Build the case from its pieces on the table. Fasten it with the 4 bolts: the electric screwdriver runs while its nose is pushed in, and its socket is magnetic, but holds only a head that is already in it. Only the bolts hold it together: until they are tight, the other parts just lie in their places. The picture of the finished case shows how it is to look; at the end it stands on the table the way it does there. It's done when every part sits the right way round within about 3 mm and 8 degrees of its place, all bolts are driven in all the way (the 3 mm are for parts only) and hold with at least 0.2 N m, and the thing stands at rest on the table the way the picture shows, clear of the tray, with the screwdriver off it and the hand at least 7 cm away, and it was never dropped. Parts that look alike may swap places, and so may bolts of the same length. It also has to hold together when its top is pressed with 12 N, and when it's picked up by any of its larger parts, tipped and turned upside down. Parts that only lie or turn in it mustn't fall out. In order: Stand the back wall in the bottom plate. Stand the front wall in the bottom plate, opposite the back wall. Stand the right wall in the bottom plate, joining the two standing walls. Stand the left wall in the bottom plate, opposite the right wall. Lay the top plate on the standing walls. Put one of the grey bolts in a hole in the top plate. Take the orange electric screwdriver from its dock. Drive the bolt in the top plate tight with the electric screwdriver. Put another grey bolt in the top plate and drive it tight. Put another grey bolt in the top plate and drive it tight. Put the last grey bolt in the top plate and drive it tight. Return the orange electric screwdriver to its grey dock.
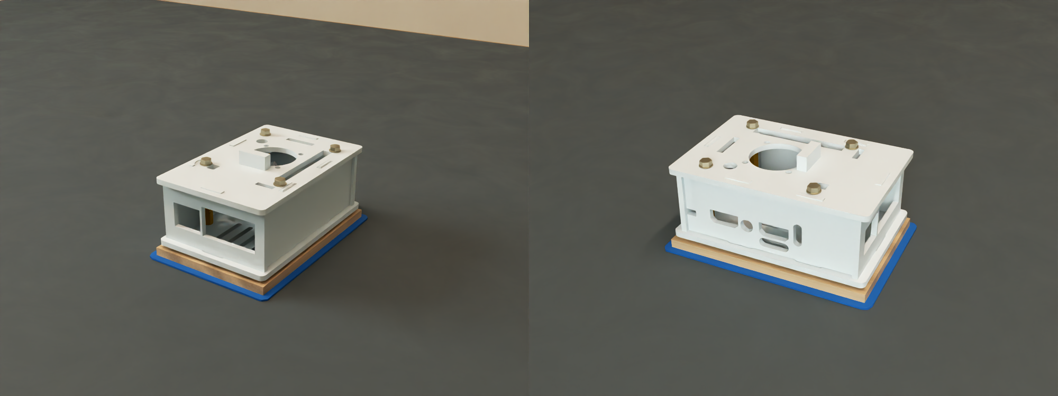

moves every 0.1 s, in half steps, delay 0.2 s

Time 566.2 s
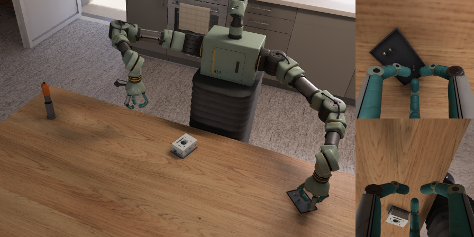C538 R460754599500600500565500576026t500479632i518510632m482510632e435686665 L648784486500600500598500520023t500520633i517490633m483490633e671713552

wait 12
Lt500499500i499501499m501500499
Lt500496498i495503497m506503497
Lt500491495i488507492m512507492
Lt500487492i483510488m517510487
Lt500488493i485509489m515508489
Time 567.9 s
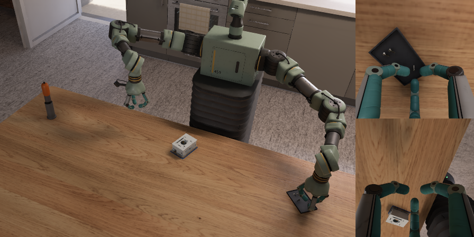C538 R460754599500600500565500576026t500479632i518510632m482510632e435686665 L648784486500600500598500520015t500517630i513492630m487493630e671713552

Lt500493498i492505496m508504496
L499500503498498501500t500506506i507495508m493495508
L499508503498494501500i507495507
L501516504498492501500
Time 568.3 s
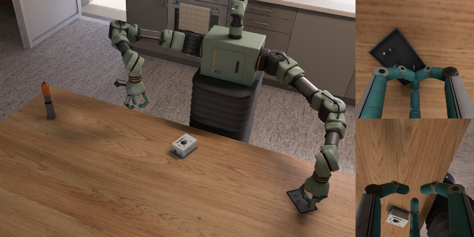C538 R460754599500600500565500576026t500479632i518510632m482510632e435686665 L648784486500600500598500520000t500509627i506497626m493497626e671713552

L499518503500492500500
L499516503t500501501
L499514503
L501510502
